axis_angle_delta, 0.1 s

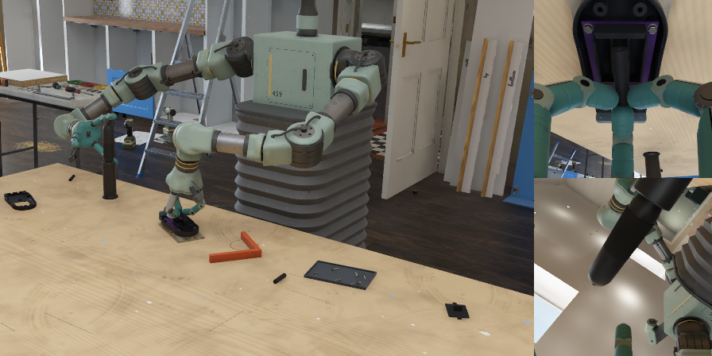R 396 -488 166, 26 97 0, -97 26 0, 142, tips 0 -82 146, 71 41 147, -71 41 147. L 488 -81 53, -14 -29 -95, 98 7 -16, 7, tips 0 13 133, 10 -7 133, -8 -5 132. Base. Camera 1780 1125 689, -78 -56 -29, -59 81 3

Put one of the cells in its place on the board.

right position: 0.0 0.0 0.0; rotation: -0.19 -0.97 0.14 0.1; thumb: 0.0 0.0 0.0; index: 0.0 0.0 0.0; middle: 0.0 0.0 0.0
left position: 0.1 0.0 -0.3; rotation: -0.34 -0.75 0.57 0.2; gripper: 0.0; thumb: 0.0 -0.4 -0.2; index: -0.3 0.6 -0.3; middle: 0.0 0.0 0.0
base: 0.0 0.0 0.0
